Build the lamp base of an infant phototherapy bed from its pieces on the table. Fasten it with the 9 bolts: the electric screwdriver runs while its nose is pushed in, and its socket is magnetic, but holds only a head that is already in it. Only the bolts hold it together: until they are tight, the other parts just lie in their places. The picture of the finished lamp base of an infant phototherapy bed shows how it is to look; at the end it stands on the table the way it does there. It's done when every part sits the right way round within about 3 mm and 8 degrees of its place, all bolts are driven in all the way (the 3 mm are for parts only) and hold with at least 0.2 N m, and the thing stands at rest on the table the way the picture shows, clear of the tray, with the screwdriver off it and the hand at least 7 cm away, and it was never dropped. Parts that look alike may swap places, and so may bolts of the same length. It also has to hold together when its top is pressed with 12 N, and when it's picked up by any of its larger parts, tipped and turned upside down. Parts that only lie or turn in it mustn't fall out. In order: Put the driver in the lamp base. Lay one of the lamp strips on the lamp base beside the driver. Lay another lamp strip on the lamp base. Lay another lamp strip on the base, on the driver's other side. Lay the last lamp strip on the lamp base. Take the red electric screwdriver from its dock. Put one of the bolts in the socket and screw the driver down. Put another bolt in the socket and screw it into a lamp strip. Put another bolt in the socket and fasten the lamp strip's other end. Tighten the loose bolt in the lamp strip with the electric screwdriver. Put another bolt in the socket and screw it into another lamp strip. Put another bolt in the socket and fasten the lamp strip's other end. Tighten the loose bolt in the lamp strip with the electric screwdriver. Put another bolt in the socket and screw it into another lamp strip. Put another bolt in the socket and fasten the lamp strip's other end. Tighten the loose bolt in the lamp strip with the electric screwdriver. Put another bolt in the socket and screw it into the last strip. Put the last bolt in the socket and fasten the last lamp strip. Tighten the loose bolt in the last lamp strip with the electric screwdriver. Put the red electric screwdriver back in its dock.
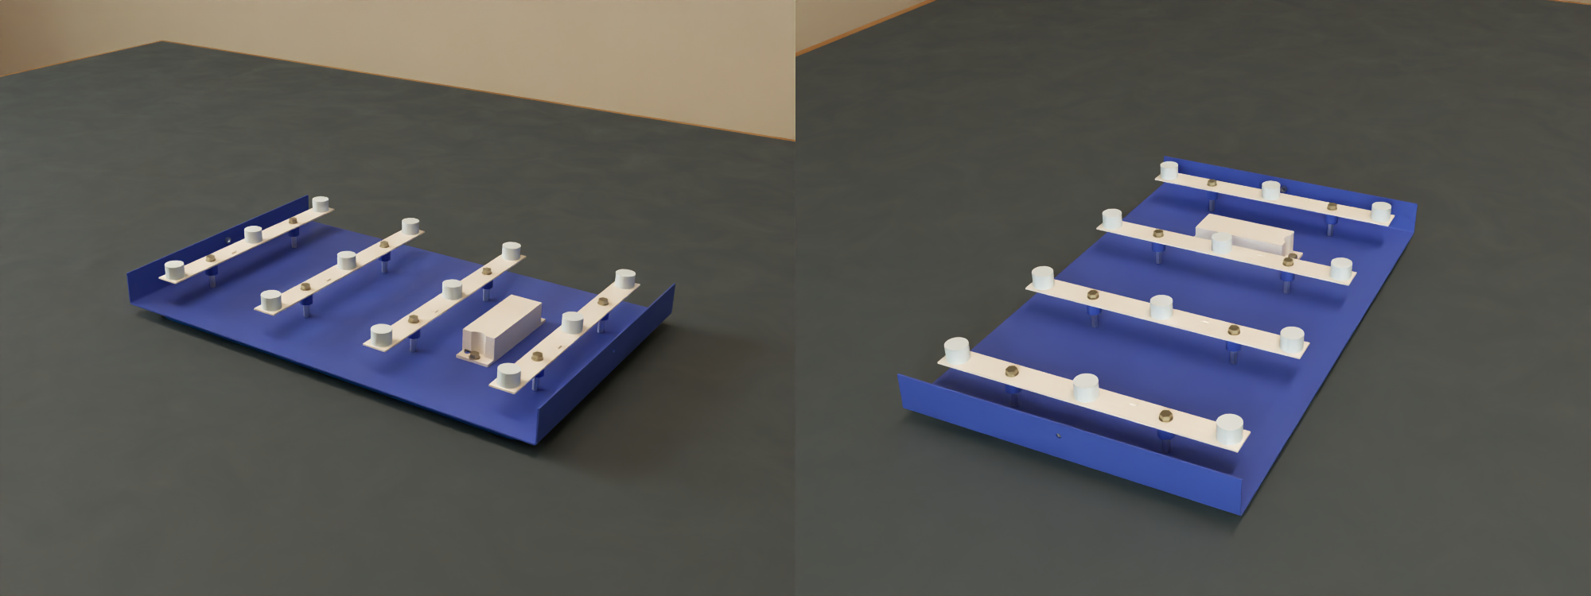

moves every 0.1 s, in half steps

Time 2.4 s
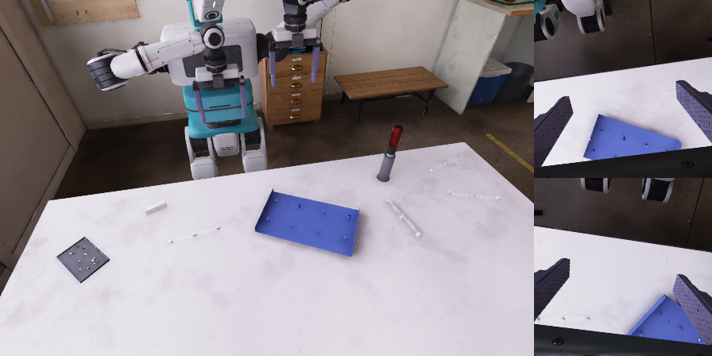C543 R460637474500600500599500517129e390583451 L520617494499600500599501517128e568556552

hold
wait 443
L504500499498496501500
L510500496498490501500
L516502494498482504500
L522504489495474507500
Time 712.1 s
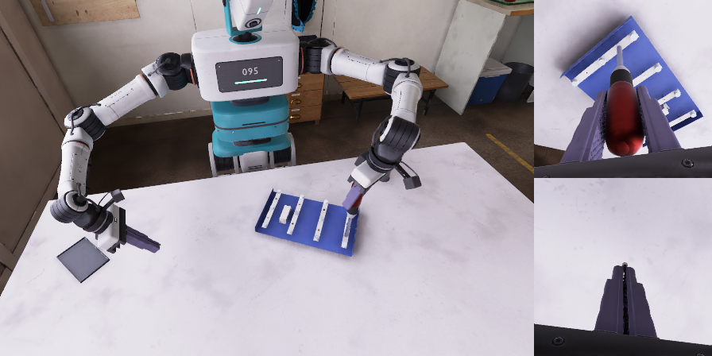C543 R415688380551585514535494407002e362619441 L554656391483596521424501435034e590593448

R604492507509504471500
R603490508511504470500
R601490510511504470500
R600490508511504470500
R600490508511504470500
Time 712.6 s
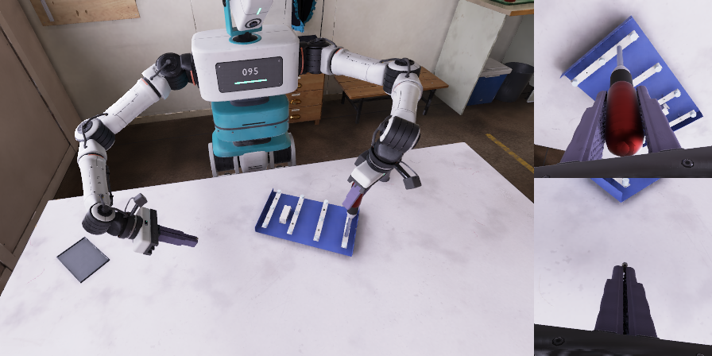C543 R444686383573565520530495405002e368627438 L554656391483596521424501435034e590593448

R600490508512504471500
R600490505512504471500
R600490505512504471500
R596490504512504471500e543536486
R589492505509502474500 Le500494500
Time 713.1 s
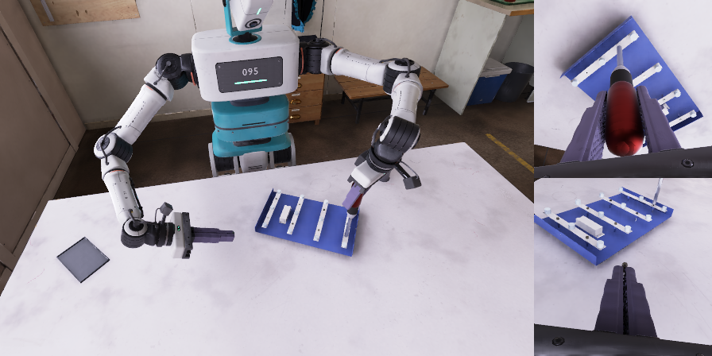C543 R472683385589539524526499404002e380638434 L554656391483596521424501435034e590593448

R573492505507502478500
R551494503505502485500
R530498501503502492500
hold
hold
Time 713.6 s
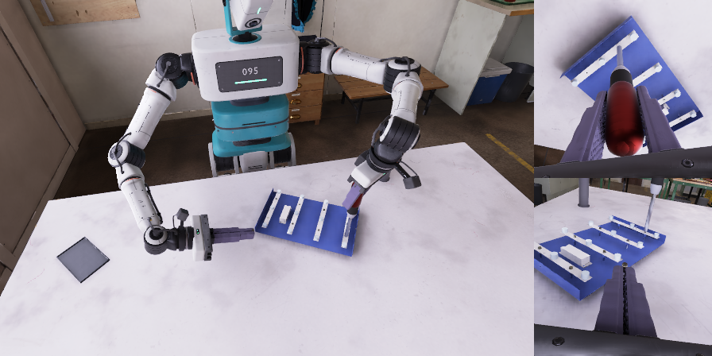C543 R485682386593526524525500403002e387643432 L554656391483596521424501435034e590592448

R498500501
hold
hold
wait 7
L500504497
hold
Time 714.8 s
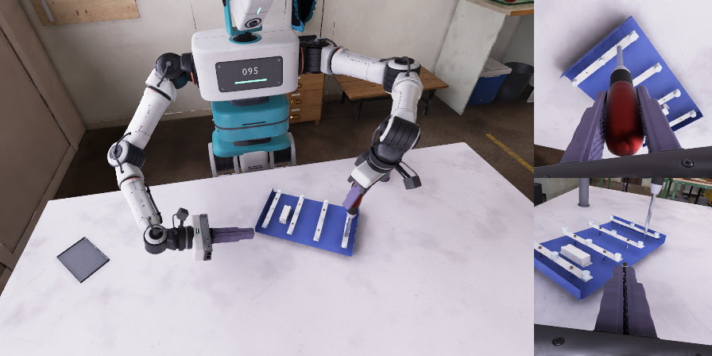C543 R485681386593527524525500403002e387643433 L554656391483596521424501435034e590593448

L503506497
L503508497
L503510497
L502510496
hold
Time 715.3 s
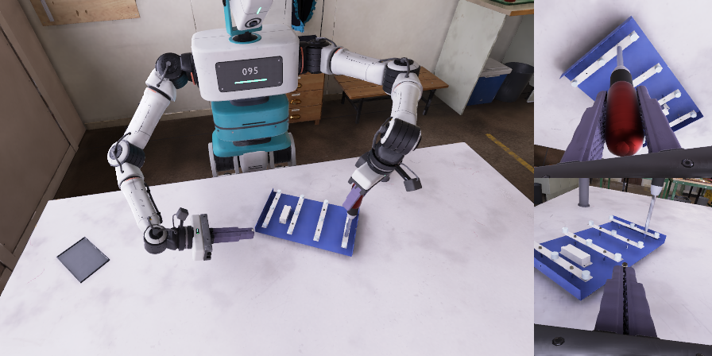C543 R484681386593527524525500403002e387643433 L554656390483596522424501435034e590593447

hold
L503508497
hold
L503508497
hold
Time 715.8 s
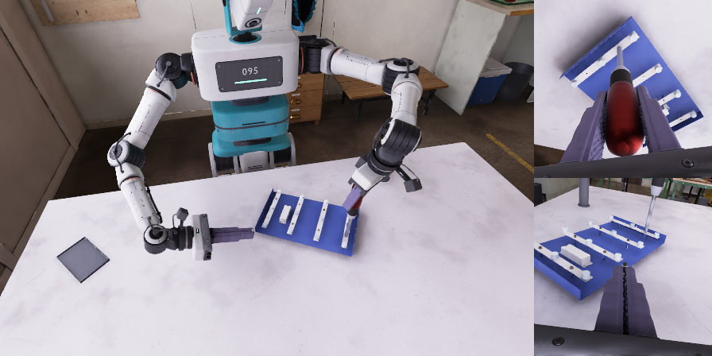C543 R484681386593527524525500403002e387643433 L554657390483596522424501435034e590593447

L503508497
hold
L503510497
hold
L502506499
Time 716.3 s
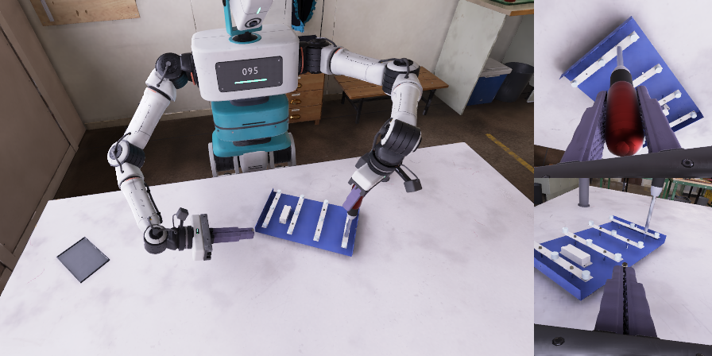C543 R484681386593527524525500403002e387643433 L554657390483596522424501435034e590593447

L502504499
L502502499
L500500500
L500498503
L500496503
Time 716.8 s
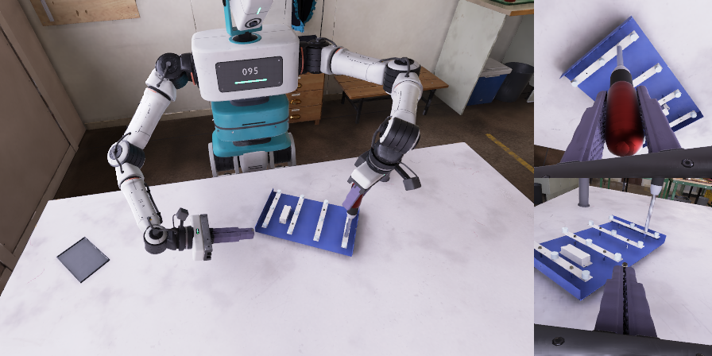C543 R485682386593527524525500403002e387643433 L554656391483596521424501435034e590593448

L500492500
L498484501
R500500500 L498472501
L498470501
L498476501
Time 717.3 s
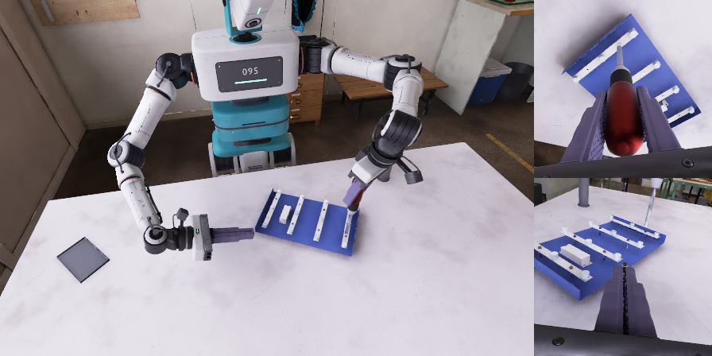C543 R485682386593527524525500403002e387643433 L554652391483596521424501435034e590591448

L497484500
L498492501
hold
hold
hold
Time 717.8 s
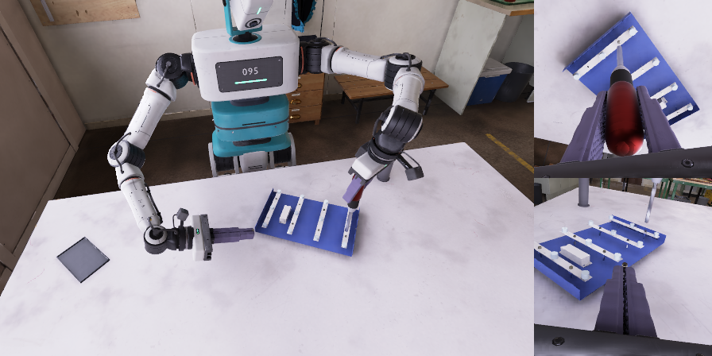C543 R485682386593527524525500403002e387643433 L554650391483596521424501435034e590590448

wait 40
L497498500
L486494499500498500500
L469490498500496500500
L446484496500492500500
L429480495500488500500
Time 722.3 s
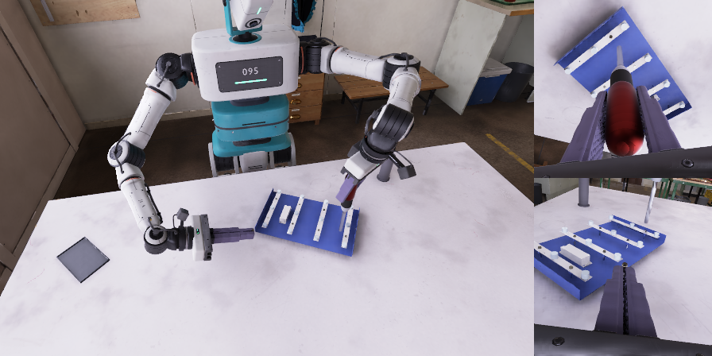C543 R485682386593527524525500403002e387643433 L547648391482596520426501433034e588589446

L415476494499486498500
L408474495499486498500
L407472496500486500500
L405472495500486503500
L404472493498484501500
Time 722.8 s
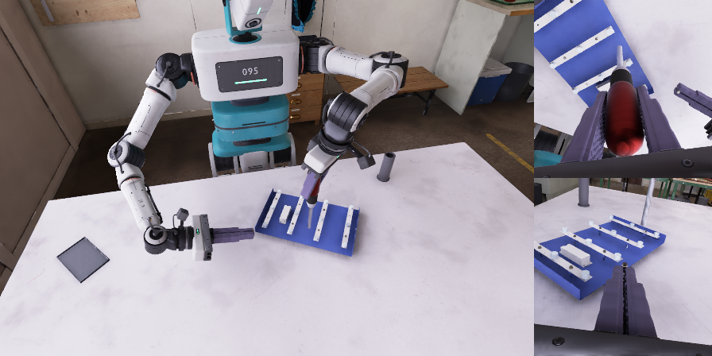C543 R485682386593527524525500403002e387643433 L522642389480596518436501423034e576586439

L405474495500484500500
L405474495500486500500
L407476496498486501500
L408478498498486501500
L415480500500486503500
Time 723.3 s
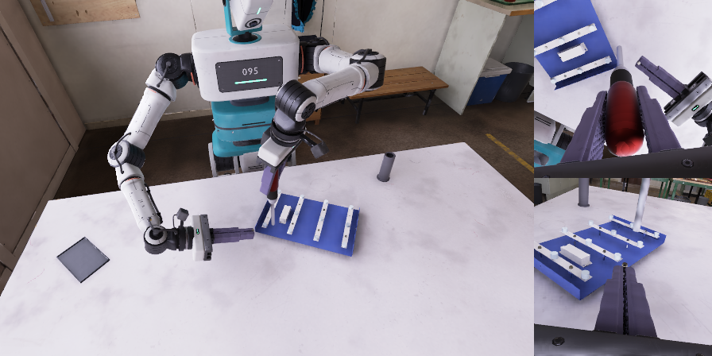C543 R485682386593527524525500403002e387643433 L495635388478596515448501415034e559581434

L429488498500488503500
L448496498500492500500
L470504499500496500500
L487508501
L496504501
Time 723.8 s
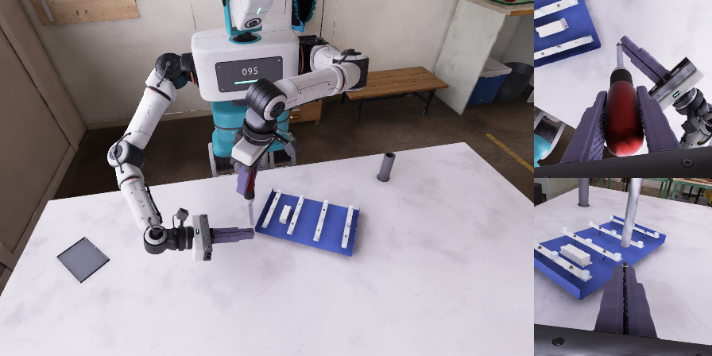C543 R485682386593527524525500403002e387643433 L483635387477596513453501412034e550581432

hold
hold
hold
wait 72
L502500499
L502504499
